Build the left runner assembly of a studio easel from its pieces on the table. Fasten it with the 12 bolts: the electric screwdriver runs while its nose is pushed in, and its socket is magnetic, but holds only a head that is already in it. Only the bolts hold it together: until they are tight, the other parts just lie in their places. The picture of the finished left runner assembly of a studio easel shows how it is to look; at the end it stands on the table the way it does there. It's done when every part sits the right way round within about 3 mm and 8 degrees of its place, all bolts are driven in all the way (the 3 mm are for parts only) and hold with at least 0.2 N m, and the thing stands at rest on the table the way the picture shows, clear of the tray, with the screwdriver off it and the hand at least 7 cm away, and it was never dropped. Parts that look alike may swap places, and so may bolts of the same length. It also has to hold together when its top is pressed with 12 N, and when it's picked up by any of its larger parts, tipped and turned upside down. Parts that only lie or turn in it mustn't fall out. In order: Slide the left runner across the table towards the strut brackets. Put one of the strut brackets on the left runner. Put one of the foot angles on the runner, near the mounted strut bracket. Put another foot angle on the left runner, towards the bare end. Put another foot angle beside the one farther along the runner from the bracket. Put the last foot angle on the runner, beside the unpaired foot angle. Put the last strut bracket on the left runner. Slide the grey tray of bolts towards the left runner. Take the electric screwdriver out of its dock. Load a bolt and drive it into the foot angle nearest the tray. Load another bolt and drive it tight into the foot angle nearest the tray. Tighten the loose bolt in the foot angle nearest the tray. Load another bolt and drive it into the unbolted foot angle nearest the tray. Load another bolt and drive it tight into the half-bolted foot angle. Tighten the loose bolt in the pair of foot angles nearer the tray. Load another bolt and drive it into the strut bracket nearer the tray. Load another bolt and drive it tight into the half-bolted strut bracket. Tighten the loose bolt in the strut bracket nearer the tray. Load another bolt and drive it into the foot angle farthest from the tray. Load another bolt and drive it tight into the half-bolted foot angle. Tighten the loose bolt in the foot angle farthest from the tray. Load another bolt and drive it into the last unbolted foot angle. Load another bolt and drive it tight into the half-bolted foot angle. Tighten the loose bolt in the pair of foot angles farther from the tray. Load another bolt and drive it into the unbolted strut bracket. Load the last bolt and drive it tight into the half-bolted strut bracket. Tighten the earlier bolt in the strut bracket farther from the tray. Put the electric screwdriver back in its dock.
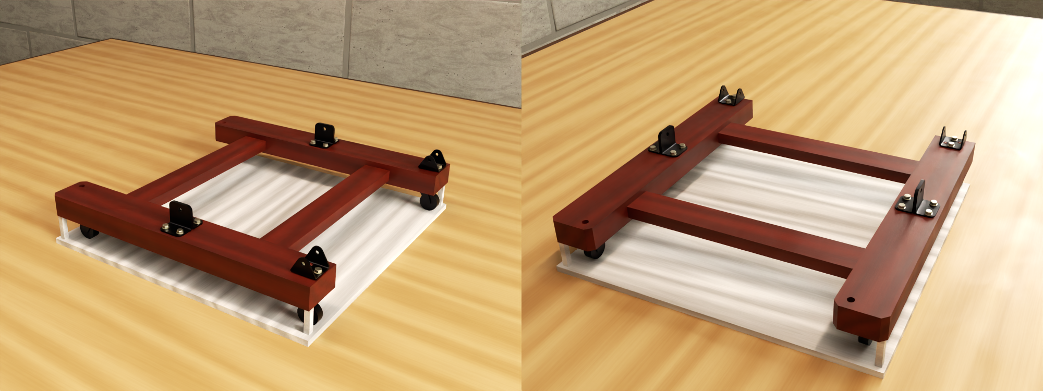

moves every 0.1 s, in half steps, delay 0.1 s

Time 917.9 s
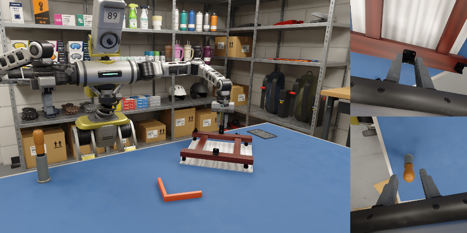C515 R382563481501600500558499418042e316531502 L557605574501600500403501526025e528534638

Re500496500
Le500502500
Re498494501
Le500508500
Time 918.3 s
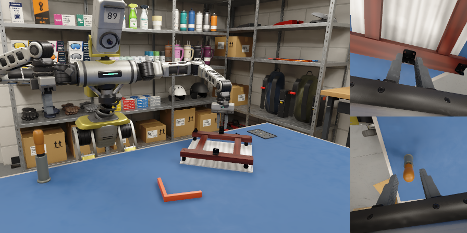C515 R381563481501600500558499418042e316531502 L557606574501600500403501526025e528534638

R500498500e500494500
Le500506500
Re498494501
Le500508503
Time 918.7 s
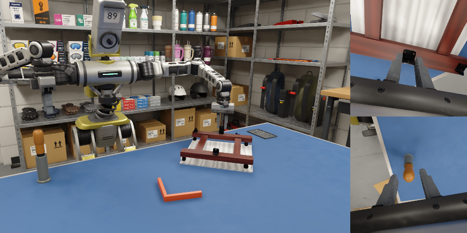C515 R381563481501600500558499418042e316531502 L557606574501600500404501526025e528534638

hold
hold
hold
hold
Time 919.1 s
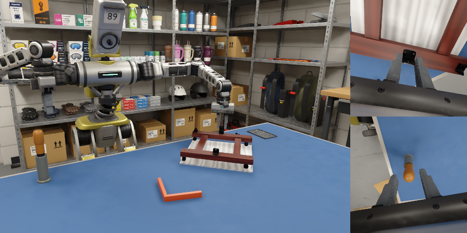C515 R381562481501600500558499418042e316531502 L557605574501600500404501526025e528535638

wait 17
L500504500
L500508500503500500500
L497514500
L497520500503500500500
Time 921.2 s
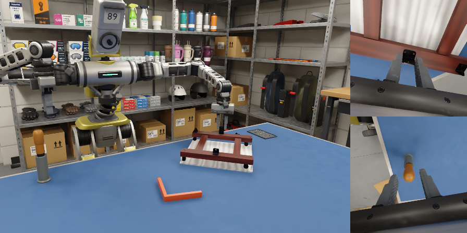C515 R381563481501600500558499418042e316531502 L557606574501600501404501526025e528535638

L500520500
L500516500
L499510498
L499506498
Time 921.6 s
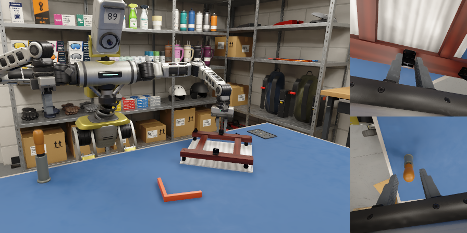C515 R382563481501600500558499418042e316531502 L557610574501600502404500526025e529535636

hold
hold
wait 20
L502500499
hold
